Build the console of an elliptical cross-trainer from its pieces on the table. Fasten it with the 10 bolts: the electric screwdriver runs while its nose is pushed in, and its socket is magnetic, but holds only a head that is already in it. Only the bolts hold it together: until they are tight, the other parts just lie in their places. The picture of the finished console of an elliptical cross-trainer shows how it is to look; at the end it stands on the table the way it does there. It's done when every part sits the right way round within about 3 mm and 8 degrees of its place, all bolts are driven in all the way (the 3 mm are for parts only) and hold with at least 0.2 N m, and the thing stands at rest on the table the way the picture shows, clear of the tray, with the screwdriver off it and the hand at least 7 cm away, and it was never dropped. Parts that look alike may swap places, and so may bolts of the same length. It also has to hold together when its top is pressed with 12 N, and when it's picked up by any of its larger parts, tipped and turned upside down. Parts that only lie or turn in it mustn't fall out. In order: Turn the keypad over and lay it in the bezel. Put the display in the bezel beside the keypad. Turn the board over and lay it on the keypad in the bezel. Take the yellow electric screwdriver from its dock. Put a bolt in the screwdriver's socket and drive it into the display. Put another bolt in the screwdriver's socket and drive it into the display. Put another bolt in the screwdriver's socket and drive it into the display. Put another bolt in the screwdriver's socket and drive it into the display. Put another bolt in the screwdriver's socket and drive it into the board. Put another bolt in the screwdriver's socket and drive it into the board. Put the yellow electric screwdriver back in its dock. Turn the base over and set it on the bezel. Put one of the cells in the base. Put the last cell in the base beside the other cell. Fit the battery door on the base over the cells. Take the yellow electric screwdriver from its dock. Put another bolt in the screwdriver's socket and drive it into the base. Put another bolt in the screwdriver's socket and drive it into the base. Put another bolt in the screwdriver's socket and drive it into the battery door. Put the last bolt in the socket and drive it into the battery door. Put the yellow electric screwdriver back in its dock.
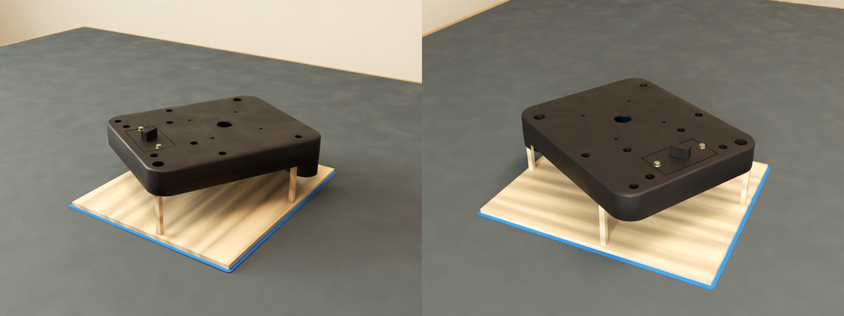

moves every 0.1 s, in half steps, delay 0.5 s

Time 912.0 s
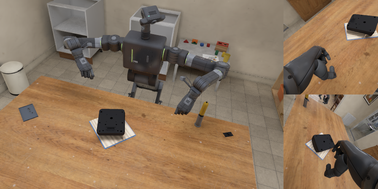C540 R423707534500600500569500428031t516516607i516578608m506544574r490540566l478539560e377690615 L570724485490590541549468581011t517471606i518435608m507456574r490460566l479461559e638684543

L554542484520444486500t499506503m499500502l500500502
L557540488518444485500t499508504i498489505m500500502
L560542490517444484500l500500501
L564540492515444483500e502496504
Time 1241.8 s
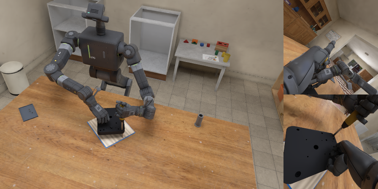C540 R451757486502600499586498449004t518533606i518561608m506544574r490540566l479539559e365707543 L470710481413488548545520587000t569407579i522466568m505471561r489475556l471457571e523749552

L499496502
hold
hold
Le471510494
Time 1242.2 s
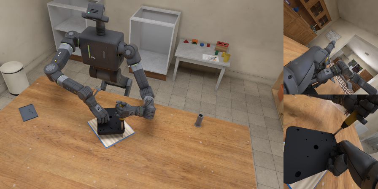C540 R451757486502600499586498449004t518533606i518561608m506544574r490540566l479539559e365707543 L470710481413488548545520587000t569407579i522466568m505471561r489475556l471457571e523749552

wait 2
L499498502
L499500502
L499502502
L497502505
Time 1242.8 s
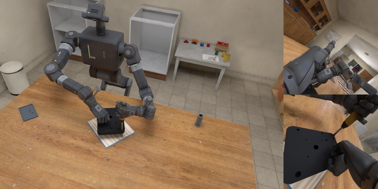C540 R451757486502600499586498449004t518533606i518561608m506544574r490540566l479539559e365707543 L470710481413488548545520587000t569407579i522466568m505471561r489475556l471457571e519751552

L497502505
L499496502
L499492502
hold
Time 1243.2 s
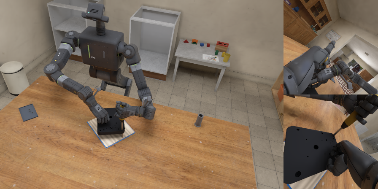C540 R451757486502600499586498449004t518533606i518561608m506544574r490540566l479539559e365707543 L470711481413488548545520587000t569407579i522466568m505471561r489475556l471457571e519751552

hold
hold
hold
hold
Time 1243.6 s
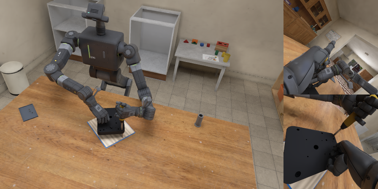C540 R451757486502600499586498449004t518533606i518561608m506544574r490540566l479539559e365707543 L470712481413488548545520587000t569407579i522466568m505471560r489475556l471457571e519751552

hold
hold
hold
hold
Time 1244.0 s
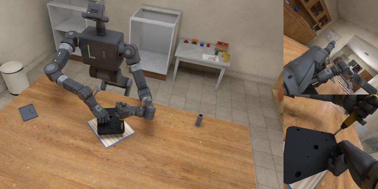C540 R451757486502600499586498449004t518533606i518561608m506544574r490540566l479539559e365707543 L470711481413488548545520587000t569407579i522466568m505471560r489475556l471457571e519751552

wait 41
L499498502
hold
hold
L499498502
hold
L497498505
L497500505
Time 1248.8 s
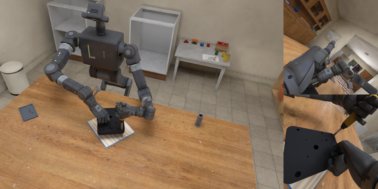C540 R451757486502600499586498449004t518533606i518561608m506544574r490540566l479539559e365707543 L470711481413488548545520587000t569407579i522466568m505471560r489475556l471457571e519751552

hold
L499500502
hold
hold
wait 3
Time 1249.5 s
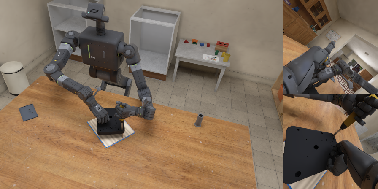C540 R451757486502600499586498449004t518533606i518561608m506544574r490540566l479539559e365707543 L470712481413488548545521587000t569407579i522466568m505471560r489475556l471457571e519751552

Le489504499
hold
hold
hold
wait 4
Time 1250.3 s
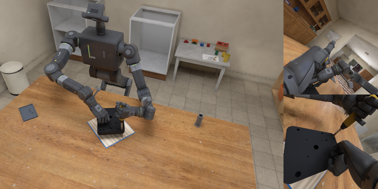C540 R451757486502600499586498449004t518533606i518561608m506544574r490540566l479539559e365707543 L470712481413489548545520587000t569407579i522466568m505471560r489475556l471457571e518752552

hold
hold
hold
hold
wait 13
